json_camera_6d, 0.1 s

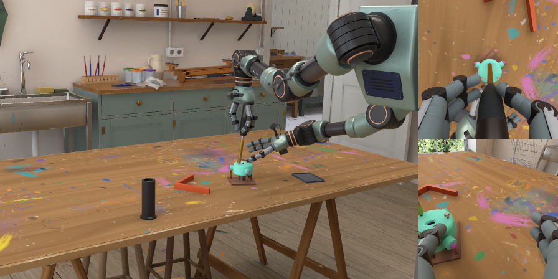R 156 51 2015, -92 34 20, 9 -31 95, 120, tips 0 -69 146, 12 68 147, -12 68 147. L 114 -43 1881, -3 98 21, -71 -17 69, 21, tips 0 20 146, 12 -18 147, -12 -18 147. Base. Camera 553, 3 -98 -21
{"right": {"position": [0.156, 0.051, 2.015], "rotation": [-0.383, -0.889, -0.250, 0.094, -0.306, 0.947], "gripper": 0.120, "thumb": [0.000, -0.069, 0.146], "index": [0.012, 0.068, 0.147], "middle": [-0.012, 0.068, 0.147]}, "left": {"position": [0.114, -0.043, 1.881], "rotation": [-0.706, 0.124, -0.697, -0.707, -0.168, 0.687], "gripper": 0.021, "thumb": [0.000, 0.020, 0.146], "index": [0.012, -0.018, 0.147], "middle": [-0.012, -0.018, 0.147]}, "base": [0.000, 0.000, 0.000]}

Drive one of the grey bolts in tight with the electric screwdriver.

{"right": {"position": [0.157, 0.061, 2.015], "rotation": [-0.398, -0.876, -0.272, 0.094, -0.333, 0.938], "gripper": 0.120, "thumb": [0.000, -0.069, 0.145], "index": [0.012, 0.068, 0.147], "middle": [-0.012, 0.068, 0.147]}, "left": {"position": [0.113, -0.042, 1.882], "rotation": [-0.707, 0.124, -0.697, -0.707, -0.167, 0.687], "gripper": 0.021, "thumb": [0.000, 0.019, 0.146], "index": [0.012, -0.018, 0.147], "middle": [-0.012, -0.018, 0.147]}, "base": [0.000, 0.000, 0.000]}
